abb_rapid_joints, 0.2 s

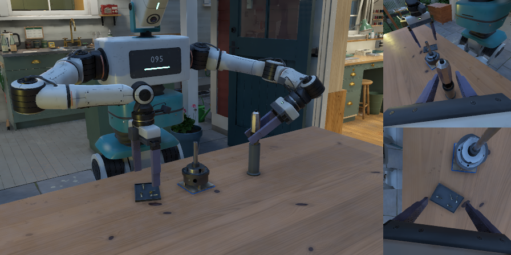R joints 81 46 -91 124 -99 88 -11, 356 -159 64, 0 0 -100, 100 0 0, 120. L joints 71 53 -73 78 -52 94 85, 427 203 137, -39 -66 -64, -86 50 0, 54. Torso joints 308. Base. Camera 1305 -593 540, -81 51 -30, 54 84 -1
T_ROB_R: MoveAbsJ [81.4,45.6,-90.7,124.1,-98.7,87.9,-11.0], vmax, fine, tool0;
T_ROB_R: g_MoveTo 120.1;
T_ROB_L: MoveAbsJ [71.1,52.8,-73.3,78.2,-51.7,94.3,85.3], vmax, fine, tool0;
T_ROB_L: g_MoveTo 53.8;
Set_torso [307.9];
Set_base [0.0,0.0,0.0];

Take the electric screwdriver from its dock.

T_ROB_L: MoveAbsJ [70.9,52.9,-73.3,78.9,-51.6,93.9,85.7], vmax, fine, tool0;
Set_base [-0.1,0.0,0.0];
